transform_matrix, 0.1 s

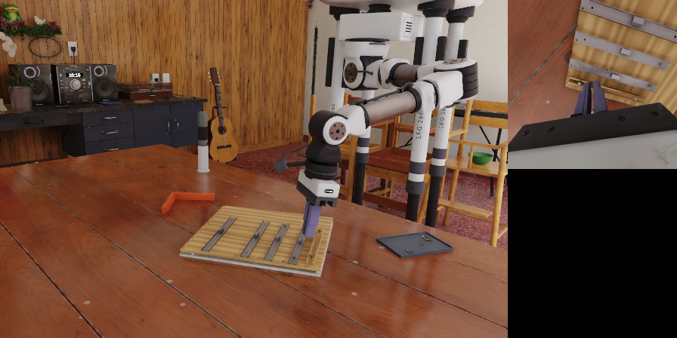R 768 137 74, 11 -9 -99, -61 -79 0, 6. Base. Camera 1497 557 439, -76 -60 -27, -62 78 2
matrix: 0.785 -0.611 0.106 0.768 -0.604 -0.792 -0.087 0.137 0.137 0.005 -0.991 0.074; gripper: 0.006
base: 0.000 0.000 0.000

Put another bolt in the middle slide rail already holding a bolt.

matrix: 0.586 -0.793 0.166 0.800 -0.763 -0.609 -0.218 0.115 0.274 0.001 -0.962 0.073; gripper: 0.004
